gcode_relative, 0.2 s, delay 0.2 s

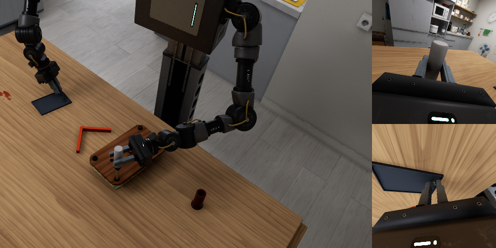R 354 -423 31, -6 42 -91, -99 -15 0, 14. L 651 69 202, 81 -59 -4, -59 -81 0, 30. Base. Camera 1307 457 1250, -66 -17 -73, -42 89 17

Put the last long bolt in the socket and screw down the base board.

T1 G91 G1 X1.0 Y0.7 Z-2.3
T2 G91 G1 X0.0 Y0.0 Z0.0 A0.0 B0.0 C0.0 S0.0
